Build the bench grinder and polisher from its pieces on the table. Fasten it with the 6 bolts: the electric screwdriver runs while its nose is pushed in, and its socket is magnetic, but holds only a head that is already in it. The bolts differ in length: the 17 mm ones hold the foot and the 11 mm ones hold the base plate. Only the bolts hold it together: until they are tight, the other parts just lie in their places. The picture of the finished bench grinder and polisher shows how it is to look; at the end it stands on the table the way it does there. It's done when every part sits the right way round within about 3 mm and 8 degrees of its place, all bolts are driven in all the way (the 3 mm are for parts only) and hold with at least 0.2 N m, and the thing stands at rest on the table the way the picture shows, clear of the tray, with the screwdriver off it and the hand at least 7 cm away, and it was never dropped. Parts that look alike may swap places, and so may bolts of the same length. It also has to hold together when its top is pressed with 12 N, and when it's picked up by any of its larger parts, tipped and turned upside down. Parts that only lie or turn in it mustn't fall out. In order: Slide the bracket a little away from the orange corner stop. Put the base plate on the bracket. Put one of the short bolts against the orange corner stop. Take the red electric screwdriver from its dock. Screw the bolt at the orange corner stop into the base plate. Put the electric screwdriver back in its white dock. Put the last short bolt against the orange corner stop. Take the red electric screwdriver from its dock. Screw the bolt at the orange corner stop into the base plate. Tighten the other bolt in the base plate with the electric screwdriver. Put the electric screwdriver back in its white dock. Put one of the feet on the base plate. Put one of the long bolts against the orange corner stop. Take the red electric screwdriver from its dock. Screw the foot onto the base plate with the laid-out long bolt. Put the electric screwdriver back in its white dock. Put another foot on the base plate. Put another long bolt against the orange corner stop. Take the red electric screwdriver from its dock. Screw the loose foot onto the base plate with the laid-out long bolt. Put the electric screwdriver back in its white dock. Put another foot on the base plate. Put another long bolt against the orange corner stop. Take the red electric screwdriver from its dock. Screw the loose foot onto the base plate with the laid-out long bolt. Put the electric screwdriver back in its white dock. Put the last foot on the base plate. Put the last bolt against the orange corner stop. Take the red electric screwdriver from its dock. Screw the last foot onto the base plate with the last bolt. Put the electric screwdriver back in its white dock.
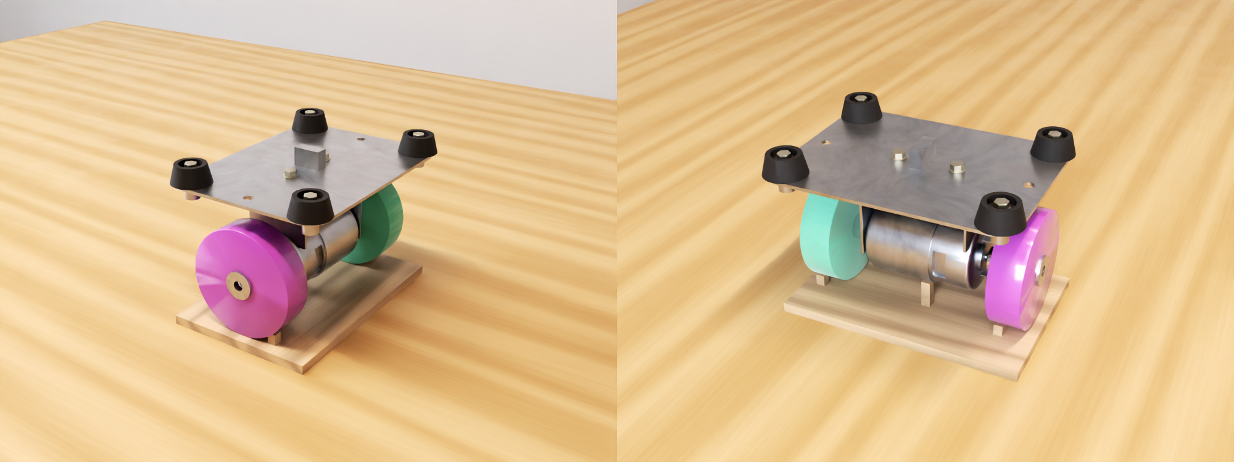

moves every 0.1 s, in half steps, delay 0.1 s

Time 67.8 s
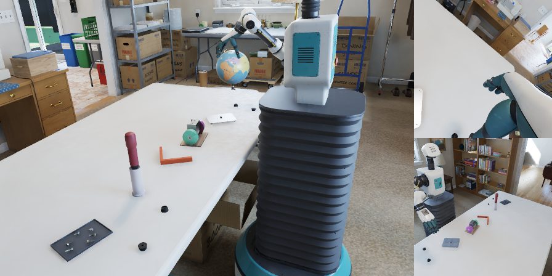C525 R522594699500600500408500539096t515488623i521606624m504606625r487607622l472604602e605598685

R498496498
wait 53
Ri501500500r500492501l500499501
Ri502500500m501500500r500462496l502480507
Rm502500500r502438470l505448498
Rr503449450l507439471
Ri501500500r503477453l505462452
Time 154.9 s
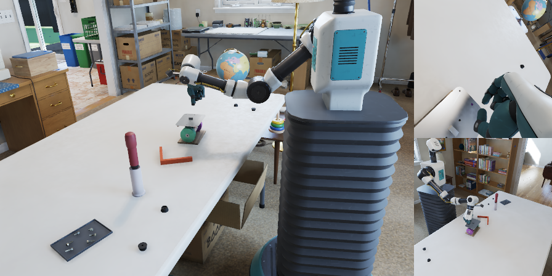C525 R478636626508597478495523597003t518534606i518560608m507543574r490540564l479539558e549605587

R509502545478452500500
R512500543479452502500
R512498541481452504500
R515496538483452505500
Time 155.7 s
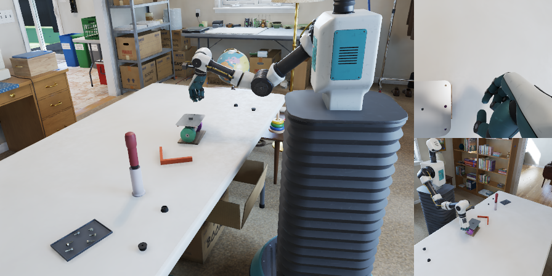C525 R484636644525591466433542561004t517533606i518561608m507543574r490540566l479539560e558605612

R524490531491452513500
R527490530491452513500
R527492528493450515500
R527490528492452517500
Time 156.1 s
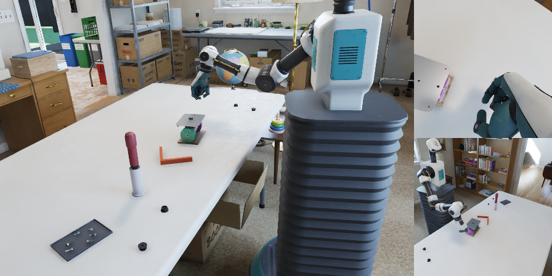C525 R489635651529591470412537530004t517533606i518561608m507543574r490540566l479539560e565603623

R529488526494452517500
R532488525496452518500
R532488523496454520500
R534486523496454522500
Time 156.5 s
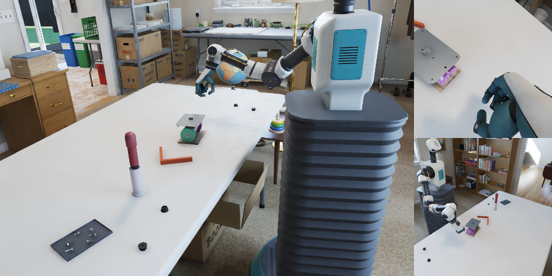C525 R495634657526594477404526496004t517533606i518561608m507543574r490540566l479539560e574601633

R532484521497454524500
R533482517497454526500
R534482515497458526500
R530482512500464522500
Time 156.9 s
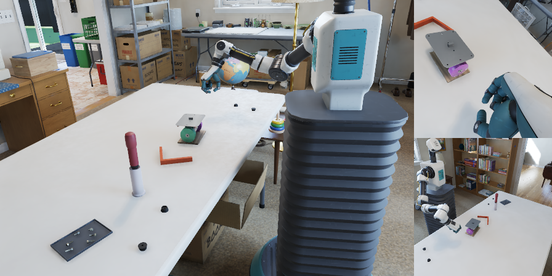C525 R501631661516597482407508464004t517533606i518561608m507543574r490540566l479539560e584596642

R525484509500470520500
R517486506499478516500
R514490503498486510500
R508492500499494504500
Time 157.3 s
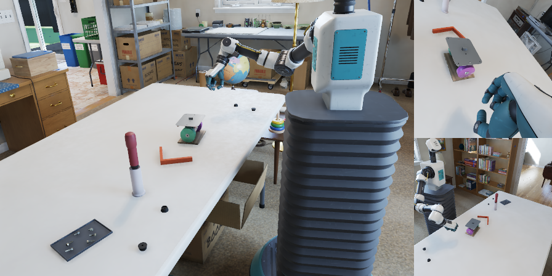C525 R505629663507598484414498448004t517533606i518561608m507543574r490540566l479539560e589593646

hold
hold
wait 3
B502504505
B506516517
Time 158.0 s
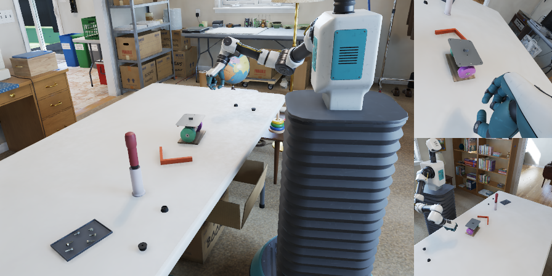C525 R505629663507598484415498448004t517533606i518561608m507543574r490540566l479539560e588592646

B511530533
B516542546
B518550554
R497498495 B519552556
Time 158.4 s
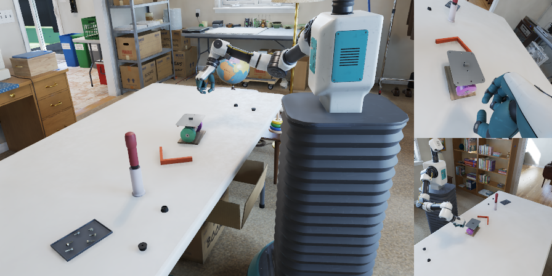C525 R485629638508598485421497439004t517533606i518561608m507543574r490540566l479539560e567593627

B517548552
B514538542
B510526529
B505512514
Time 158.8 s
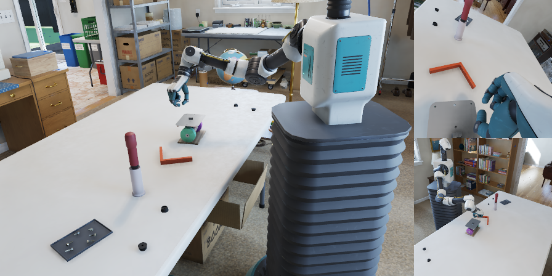C525 R461629600511599487430498428004t517533606i518561608m507543574r490540566l479539560e547592605

B505509511
B513517522
B522530537
B528540549
